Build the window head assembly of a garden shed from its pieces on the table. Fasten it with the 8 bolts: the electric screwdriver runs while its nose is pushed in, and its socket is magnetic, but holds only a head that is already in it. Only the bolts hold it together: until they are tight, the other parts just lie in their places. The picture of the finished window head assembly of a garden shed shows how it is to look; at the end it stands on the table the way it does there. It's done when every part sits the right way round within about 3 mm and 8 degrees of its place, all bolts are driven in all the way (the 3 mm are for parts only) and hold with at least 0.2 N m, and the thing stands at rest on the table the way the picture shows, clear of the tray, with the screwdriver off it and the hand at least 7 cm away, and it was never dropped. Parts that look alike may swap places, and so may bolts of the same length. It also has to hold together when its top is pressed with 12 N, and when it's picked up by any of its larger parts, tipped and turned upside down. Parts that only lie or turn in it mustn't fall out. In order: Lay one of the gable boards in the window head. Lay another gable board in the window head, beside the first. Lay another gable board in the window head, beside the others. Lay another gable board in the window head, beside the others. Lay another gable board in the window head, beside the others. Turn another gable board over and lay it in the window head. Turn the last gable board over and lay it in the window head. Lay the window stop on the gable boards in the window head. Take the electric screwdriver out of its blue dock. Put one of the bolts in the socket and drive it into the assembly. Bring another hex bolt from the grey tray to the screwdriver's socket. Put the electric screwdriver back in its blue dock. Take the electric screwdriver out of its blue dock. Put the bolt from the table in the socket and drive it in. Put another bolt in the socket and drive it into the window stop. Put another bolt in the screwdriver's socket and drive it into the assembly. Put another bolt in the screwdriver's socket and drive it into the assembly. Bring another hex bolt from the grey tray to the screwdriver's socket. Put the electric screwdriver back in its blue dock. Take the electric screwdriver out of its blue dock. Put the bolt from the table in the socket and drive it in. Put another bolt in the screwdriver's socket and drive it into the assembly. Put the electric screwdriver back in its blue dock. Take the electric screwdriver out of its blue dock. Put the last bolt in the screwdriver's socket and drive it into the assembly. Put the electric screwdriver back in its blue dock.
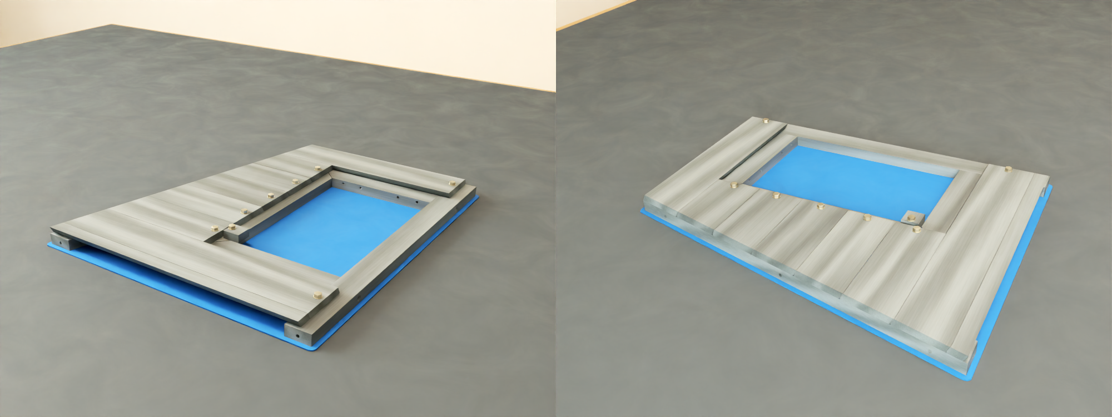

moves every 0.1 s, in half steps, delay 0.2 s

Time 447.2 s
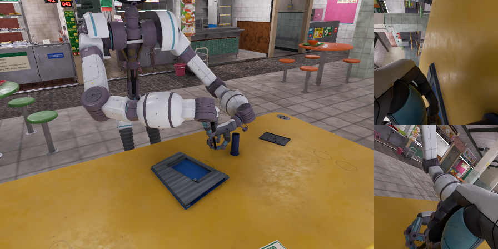C524 R528629522513594531532466588024t522531653i535574655m509577654e409587504 L535661531471555422594500466000t524449633i528433635m509444581e549622669

hold
hold
hold
Lt501498499
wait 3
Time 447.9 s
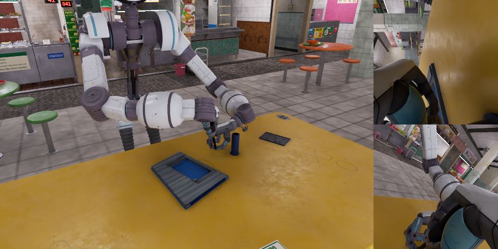C524 R528629522513594531532466588024t522531653i535574655m509577654e409587504 L535661531471555422594500466000t524449633i528433635m509444581e549622669

R499498502
R499498502500506504500
R502498501503520508500e480500495
R503498499506530512500
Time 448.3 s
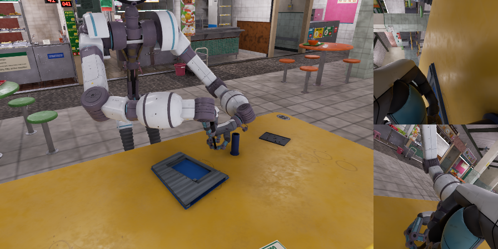C524 R528629522513594531534466588024t522531653i535574655m509577654e408587504 L535661531471555422594500466000t525449633i528433635m509444581e549622669

R501498498507534512500
R501498498507536512500
R503498499506536512500e462502491
R503498499506534512500
